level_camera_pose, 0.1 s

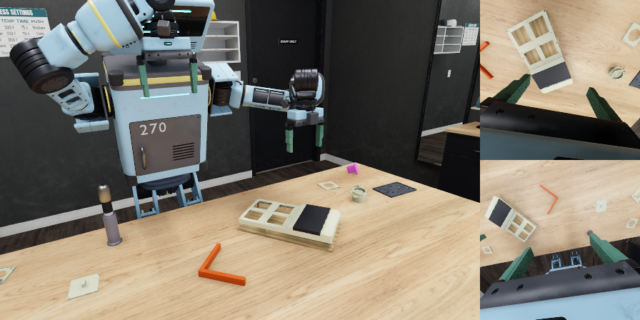R -175 46 731, 0 100 0, -89 0 -46, 110. L 202 257 909, 0 100 -1, 89 1 46, 110. Base. Camera 1294, -2 31 95, 100 5 0
R456512433500600500411500454110 L551564477500600499589501546110 B500500500

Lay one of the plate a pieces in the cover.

L551564477500600500589501546081
